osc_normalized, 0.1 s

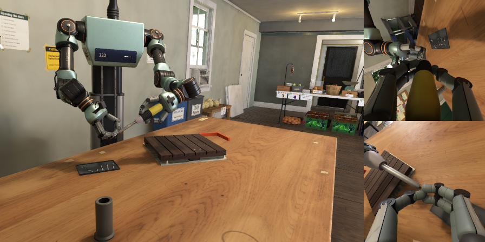R 621 -126 890, 36 61 -70, 54 -75 -38, 0, tips 0 -4 129, 12 3 130, -12 3 130. L 624 -13 961, -1 -87 -49, 37 45 -81, 23, tips 0 21 145, 12 -18 146, -12 -20 146. Base. Camera 1579 -377 1168, -85 48 -21, 48 88 5

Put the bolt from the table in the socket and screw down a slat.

[0.000, 0.000, 0.005, -0.053, 0.017, 0.024, 1.00, 0.000, 0.000, 0.000, 0.000, 0.000, 0.000, 0.000, 0.000, 0.000, 0.000, 0.000, 0.000, 0.000, 0.000, 0.000, 0.86, 0.000, 0.000, 0.000, 0.000, 0.000, 0.000, 0.000, 0.000, 0.000, 0.000, 0.000, 0.000]
